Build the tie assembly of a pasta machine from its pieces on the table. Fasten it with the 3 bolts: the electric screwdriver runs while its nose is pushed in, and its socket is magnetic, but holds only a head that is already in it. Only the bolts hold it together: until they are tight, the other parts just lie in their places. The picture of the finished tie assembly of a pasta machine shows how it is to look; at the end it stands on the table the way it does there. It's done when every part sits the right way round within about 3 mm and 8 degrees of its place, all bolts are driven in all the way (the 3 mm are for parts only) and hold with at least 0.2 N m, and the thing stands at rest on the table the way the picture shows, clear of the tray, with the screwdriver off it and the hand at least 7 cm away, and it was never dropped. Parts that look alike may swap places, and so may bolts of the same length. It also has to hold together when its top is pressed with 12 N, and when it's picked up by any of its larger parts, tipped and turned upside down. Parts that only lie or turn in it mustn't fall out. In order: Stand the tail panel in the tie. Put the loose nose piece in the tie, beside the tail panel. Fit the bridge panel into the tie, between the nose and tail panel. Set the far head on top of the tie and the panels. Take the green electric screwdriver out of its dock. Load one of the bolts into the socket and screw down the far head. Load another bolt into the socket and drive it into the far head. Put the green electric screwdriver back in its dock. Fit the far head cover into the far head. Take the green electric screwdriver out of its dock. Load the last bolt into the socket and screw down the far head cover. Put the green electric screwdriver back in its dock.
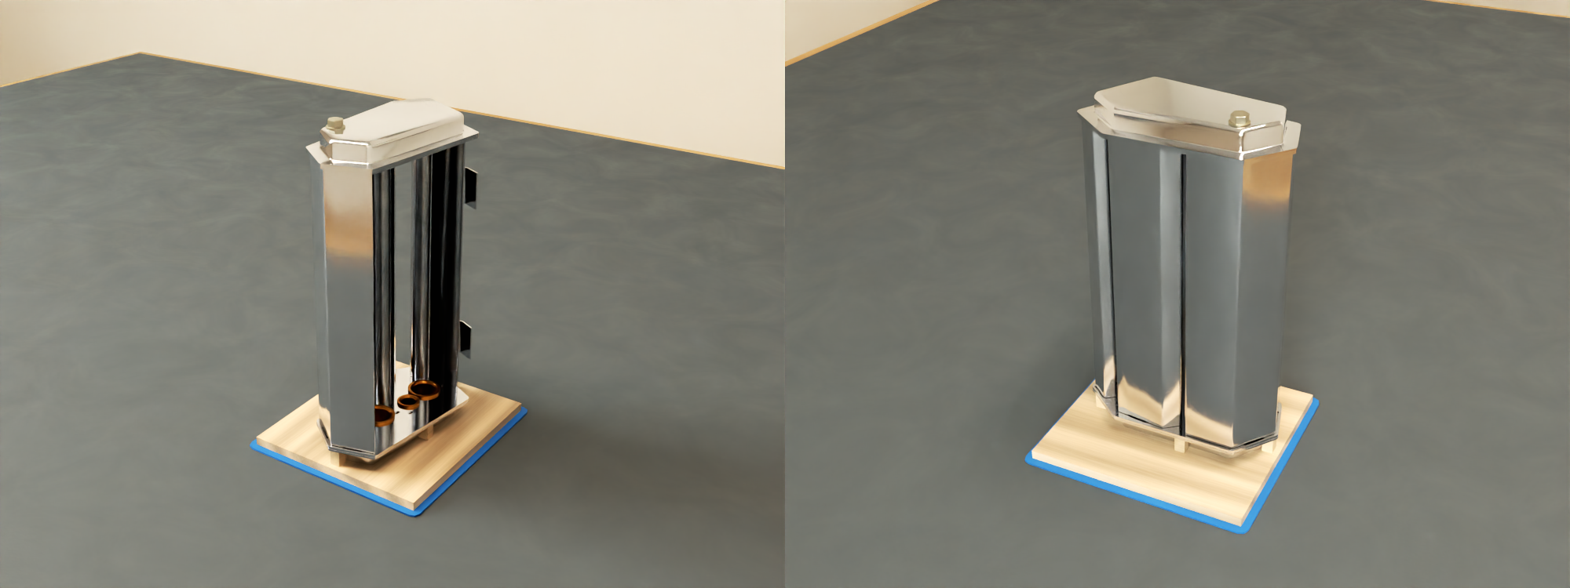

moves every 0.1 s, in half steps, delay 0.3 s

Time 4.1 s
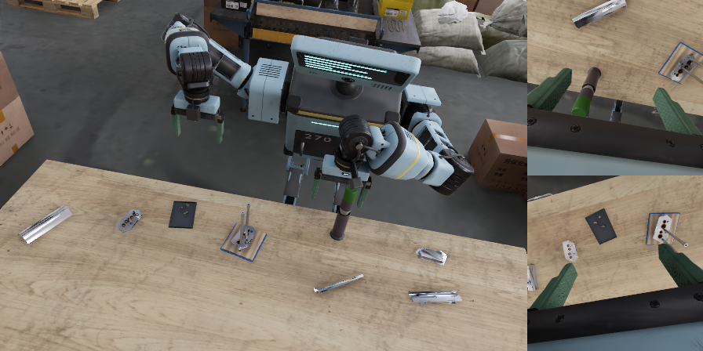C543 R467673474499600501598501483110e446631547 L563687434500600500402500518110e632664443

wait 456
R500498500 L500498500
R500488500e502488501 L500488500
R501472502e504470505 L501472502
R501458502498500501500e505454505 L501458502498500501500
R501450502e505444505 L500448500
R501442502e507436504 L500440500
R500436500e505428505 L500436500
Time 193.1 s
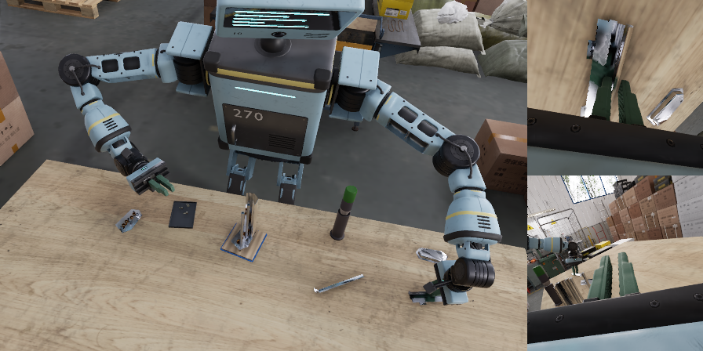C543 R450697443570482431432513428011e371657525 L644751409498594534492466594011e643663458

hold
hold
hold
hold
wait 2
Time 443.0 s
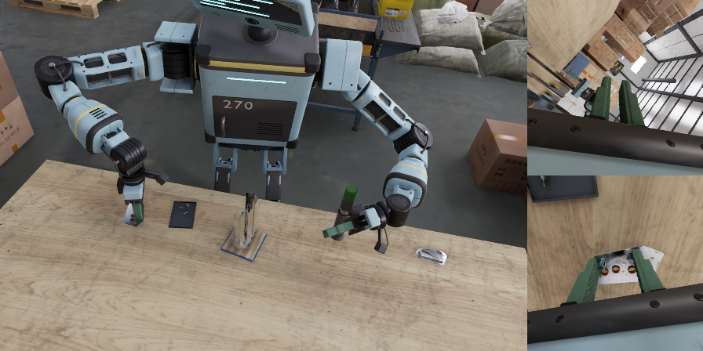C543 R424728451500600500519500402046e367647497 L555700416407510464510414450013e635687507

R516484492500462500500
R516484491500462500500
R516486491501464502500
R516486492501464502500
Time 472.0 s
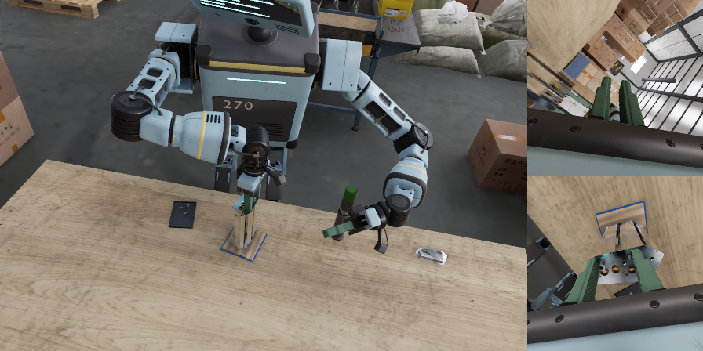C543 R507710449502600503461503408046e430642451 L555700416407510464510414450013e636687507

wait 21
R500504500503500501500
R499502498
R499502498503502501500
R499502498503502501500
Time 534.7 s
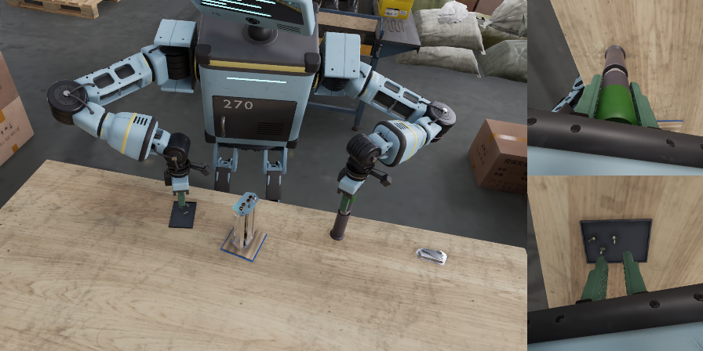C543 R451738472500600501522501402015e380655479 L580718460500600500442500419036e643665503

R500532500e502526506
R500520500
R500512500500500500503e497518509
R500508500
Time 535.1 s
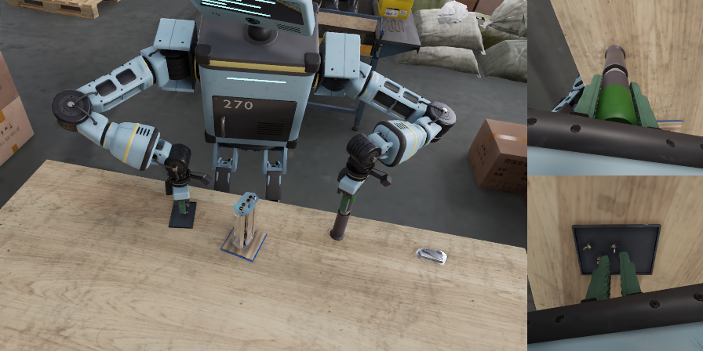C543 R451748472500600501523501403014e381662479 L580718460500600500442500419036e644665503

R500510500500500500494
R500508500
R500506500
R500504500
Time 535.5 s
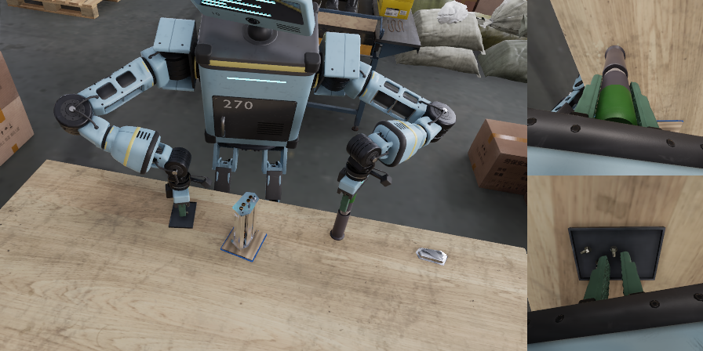C543 R451750472500600501523501403016e381666481 L580718460500600500442500419036e643665503

R501504502
hold
hold
hold
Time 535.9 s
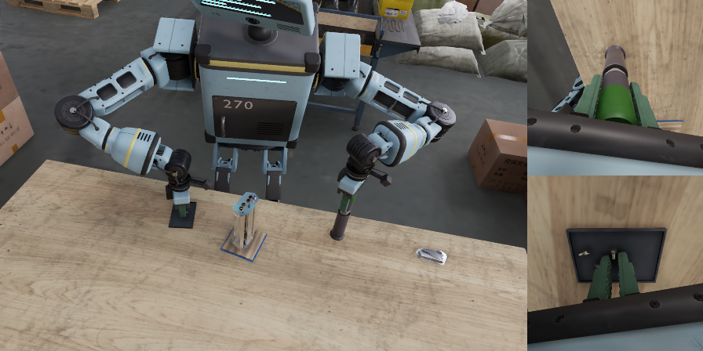C543 R451752472500600501523501403011e381666481 L580718460500600500442500419036e643665503

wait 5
R499500498500500500489
hold
hold
hold
hold
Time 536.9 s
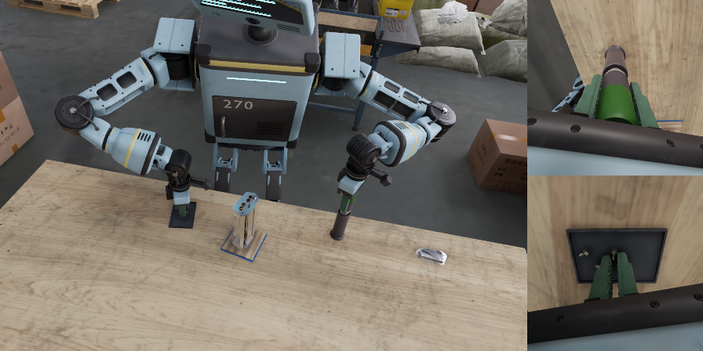C543 R451752472500600501523501403004e381667481 L580718460500600500442500419036e643665503

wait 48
L500498500
R501490502 L500482500
R501480502499500498500 L499462498
R504476499499500496500 L499442498
R505474496500498494500 L500428500
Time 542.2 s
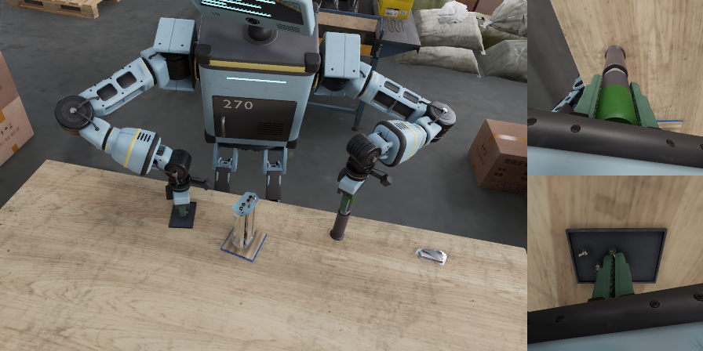C543 R451752472500600501523501403003e381667481 L580718460500600500442500419036e643665503

R510472493503498489500 L500414500
R513470488505500484500 L499404498e498468480
R518468484508498477500 L493406498
R525464480507498469500 L485412498e489462464
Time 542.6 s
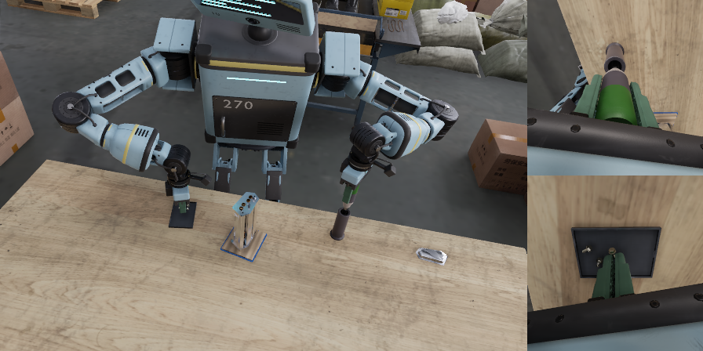C543 R452747471503600501524500403003e379664482 L580707459500600500442500419036e644662501

R529464479508498464500 L459434496e477456446
R529462479510496464500 L429452493e463454428
R528460477510496464500 L411468490e450452419
R528460477510496464500 L405476489e440448420
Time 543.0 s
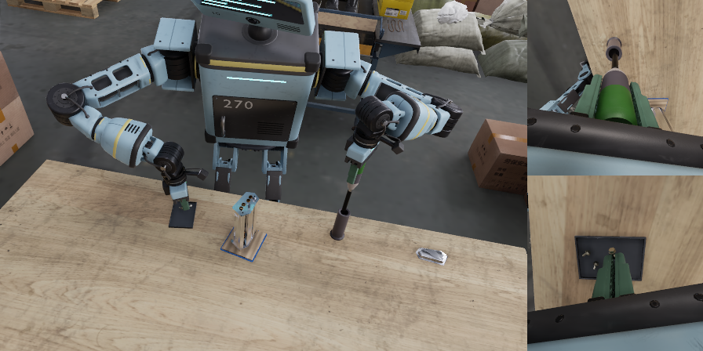C543 R456740468520598506525501403003e376660486 L578687459500600500442500419036e642655495

R526458477510498464500 L402476488e433446424
R526458477510498464500 L403474490e426446431
R526458477512496463500 L403476490
R526458477512496463500 L403476490e415468440
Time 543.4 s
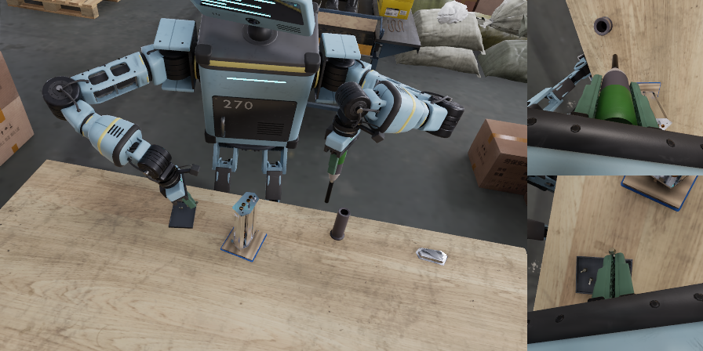C543 R463731463545588514528500404003e373658490 L560679457501600500442501419036e631644478

R526456477510498464500 L402476488e414452453
R527454479510498465500 L403474490
R525454480512496465500 L403474490e410464465
R525458478512496465500 L402476488
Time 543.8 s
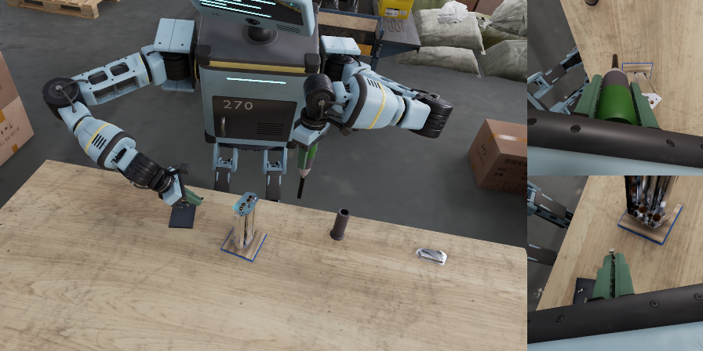C543 R469722458567571522530500405003e372660491 L539674455501600500442501419036e613635463

R522458476510498465500e515520489 L402474488
R521458479511498467500 L402474488
R516468485509498474500 L404476488
R514480490507498481500 L407480489
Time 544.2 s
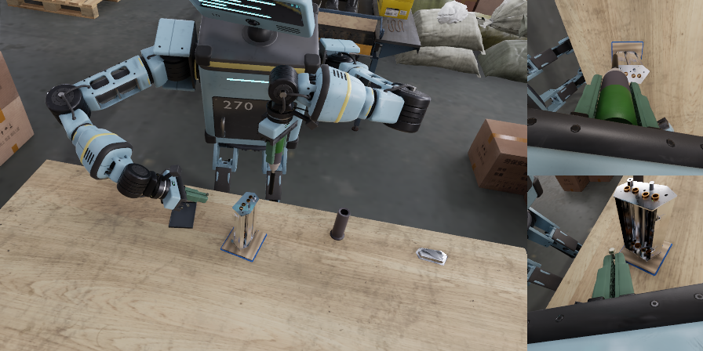C543 R474712453583548529533500405003e374665489 L517669452501600501442501419036e593626455

R510482491504500486500 L417478488
R506488494503500491500 L430480490
R503494497503500495500e504516501 L445484492
L460488493
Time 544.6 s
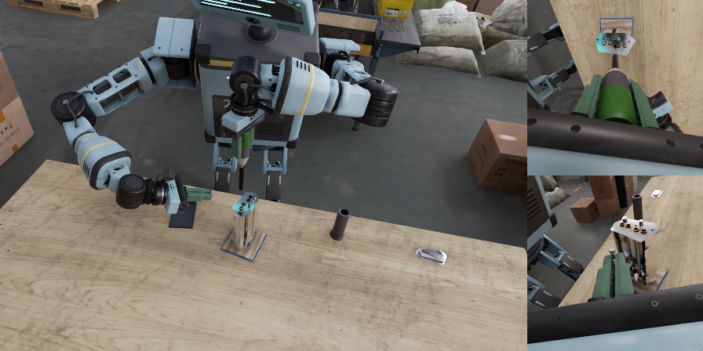C543 R478704449590529532534500406003e378669487 L496664450501600500442501419036e571622453

L473492494
L482492495
L489496497
L496496499
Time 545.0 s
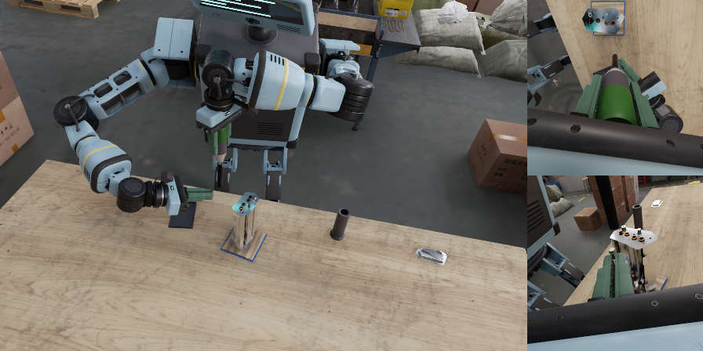C543 R479703448591524533534500406003e379672487 L483661448501600500442501419036e558620454

hold
L500498500
hold
hold
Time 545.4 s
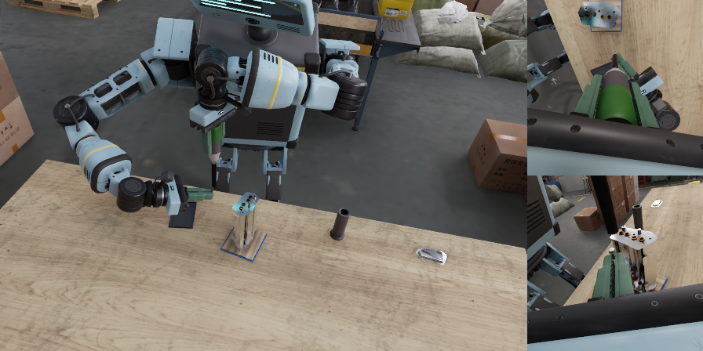C543 R479703448591524533534500406003e379671487 L480660447500600500442500419036e555620454

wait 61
L499500502500496500500
L497506505500490500500
L495512506500486500500
L495514504500484500500
L494512502500482500500
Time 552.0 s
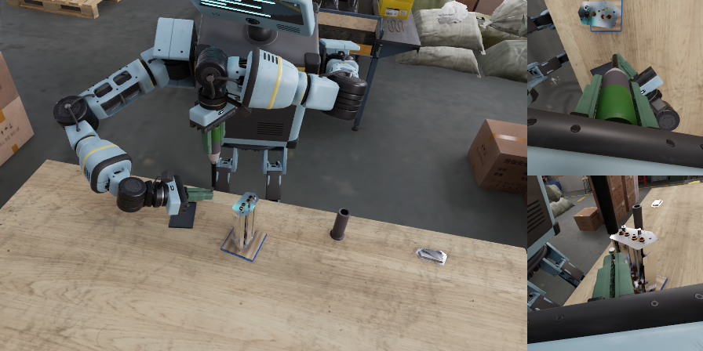C543 R479703448591524533534500406003e379671487 L480660448500600500443500418036e555620454

L496510501500480500500
R500498500 L498506501501480502500e502496501
Re501504502 L500502500501482502500
L500500500500488500500
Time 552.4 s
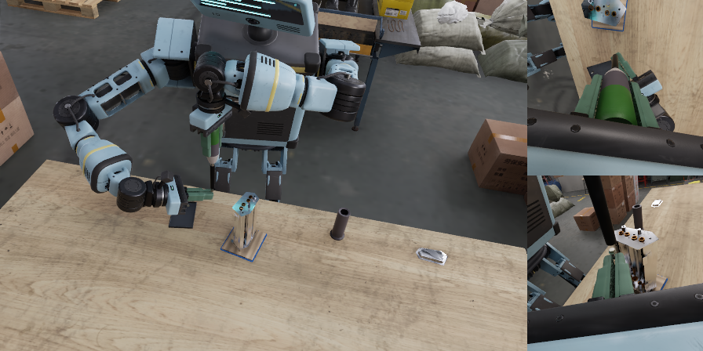C543 R479703448591524533534500406003e379671487 L479663448500600500453500412036e554621454

hold
hold
hold
hold
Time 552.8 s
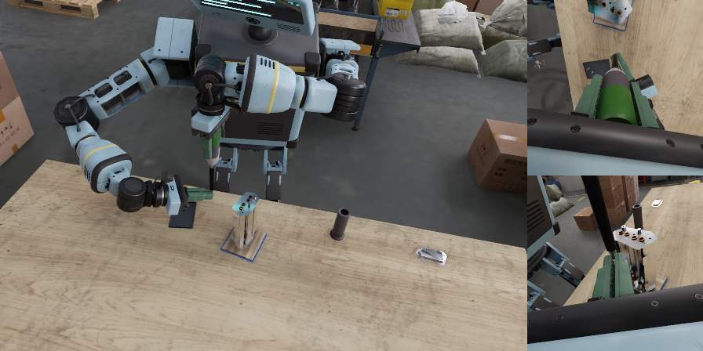C543 R479703448591524533534500406003e379672487 L478665448500600501465501406036e555621454

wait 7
L501500502
L502504501
L502504499
L500504500
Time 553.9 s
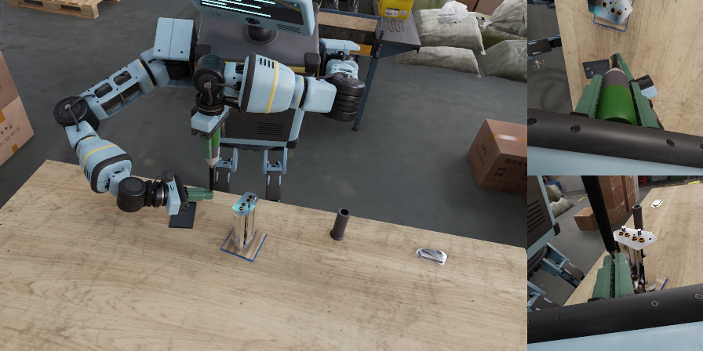C543 R479702448591524533534500406003e379672487 L478664448500600500465500406036e555621454

L500504500500508500500
L500504500500524500500
L500502500500534500500
L500502500500536500500e500500500
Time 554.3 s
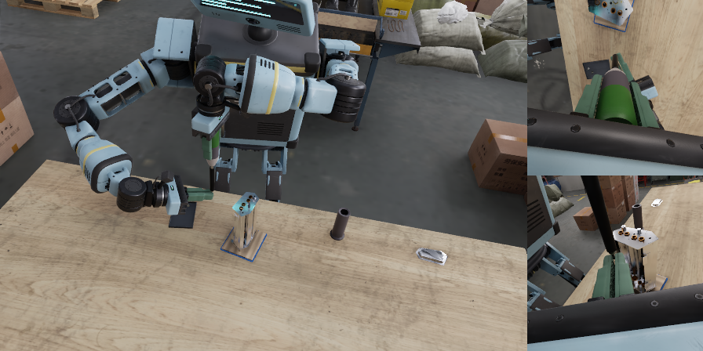C543 R479703448591525533534500406003e379672487 L478665449500600501464500407036e555621454

L501502502500536500500
L501502502500538500500
L499502502500538500500
L498502501500536500500
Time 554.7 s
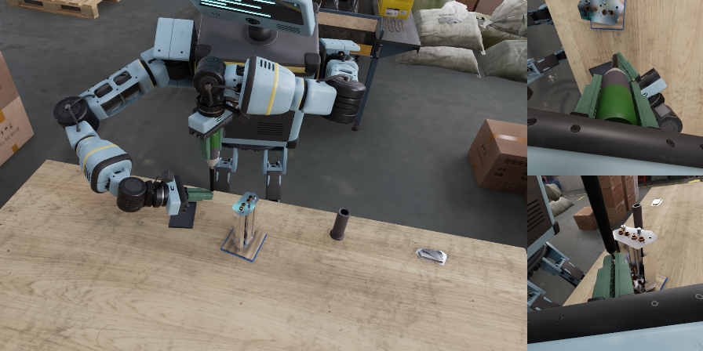C543 R479703448591525533534500406003e379672487 L478665449500600501443501418036e555622454

L498502501500536500500
L500500500500536500500
L502500499500536500500
L502500501500536500500
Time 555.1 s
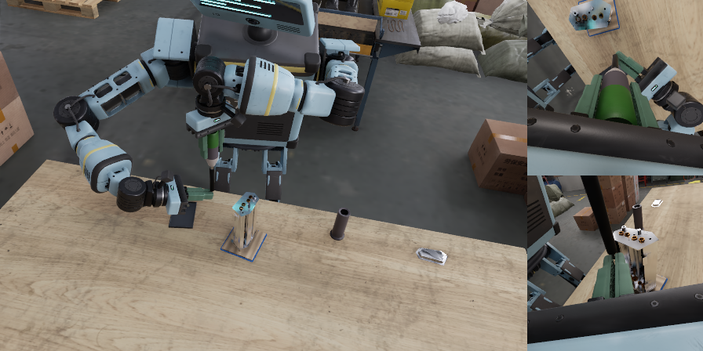C543 R479703448591524533534500406003e379672487 L478666449500600500422500437036e554623454

L501500502500536500500
L499498502500538500500
L498498501500538500500
L500500500500536500500e498498501
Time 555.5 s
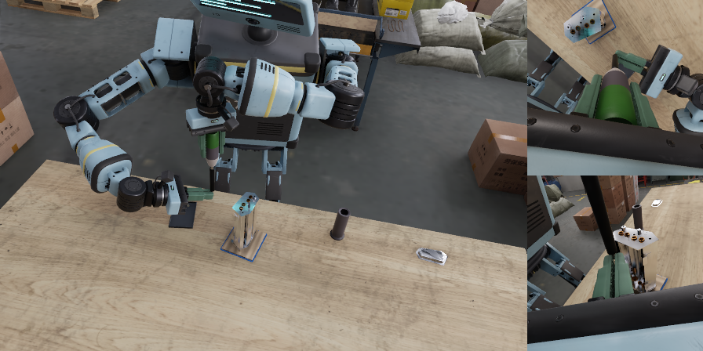C543 R479703448591524533534500406003e379672487 L479666449500600500408500461036e554625453

L500500500502534499500
L500498500502536499500
L500500500500526500500
L500498500500510500500
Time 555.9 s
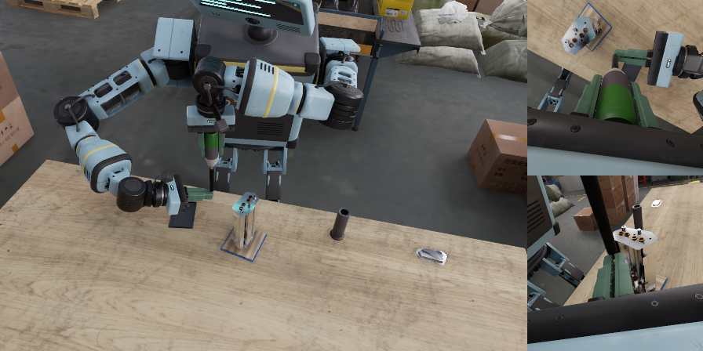C543 R479702448591524533534500406003e379672487 L479666449500600500401500489036e554626453

hold
hold
L501498502500500500500
hold
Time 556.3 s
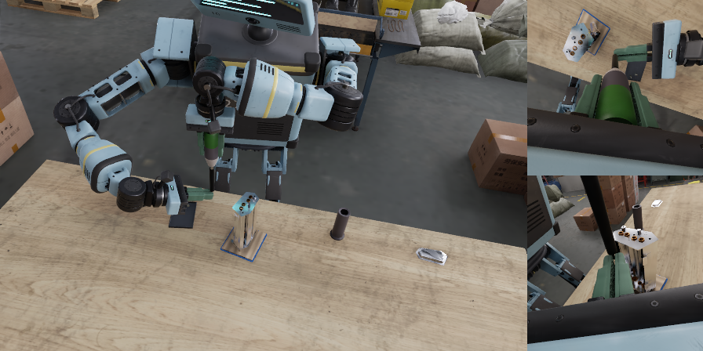C543 R479702448591524533534500406003e379672487 L479666449501600500400501504036e554626453

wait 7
R500500500500500500514
R500500500500500500513
hold
hold
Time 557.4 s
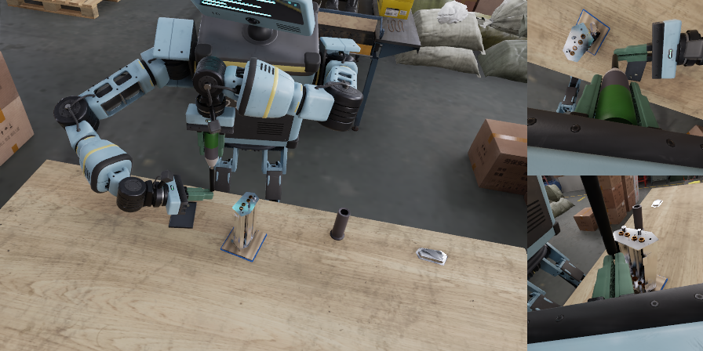C543 R479702448591524533534500406003e379672487 L479666449500600500400500504036e554626453

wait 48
R496502499
R482506495
R469508488
R460508485
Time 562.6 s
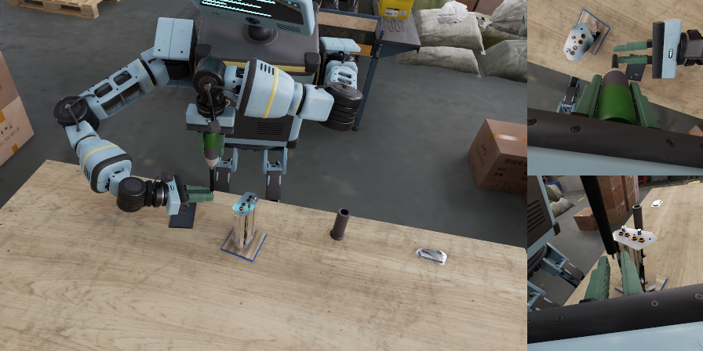C543 R479703448591524533534500406016e379672487 L479666449501600500400501504036e554626453

R460508485
R467506489
R477504492 L502496499
R489502497 L510486499
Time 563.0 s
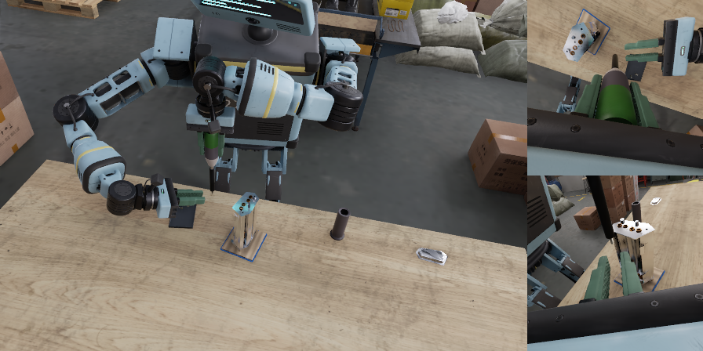C543 R471704445591524533534500406016e378672488 L479666449501600500400501504036e554626453

L520480498e521484500
R500500500 L539488497e542474502
L560502496e562482498
Re499496498 L574508494
